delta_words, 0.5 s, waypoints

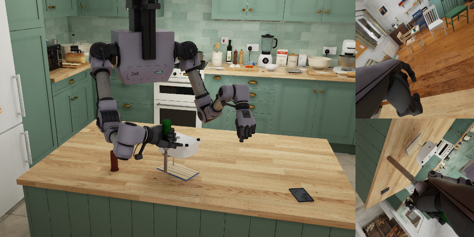R 22 526 1202, 99 14 -5, 0 32 95, 0, tips 33 78 94, 26 110 122, 5 36 69, -11 31 66, -25 27 67. L 291 590 1391, 0 100 0, -13 0 99, 16, tips 15 -25 109, 23 -68 110, 5 -43 74, -11 -40 66, -27 -37 59. Base. Camera 901, 0 33 94, 100 -1 0

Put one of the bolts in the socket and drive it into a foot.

R up 1 near 1 tipaway 0t500500499i500500499m500507489r499508481l498510478 L near 1 open 1t500500500i500500500m500500500r500500500l500500500 B518502495
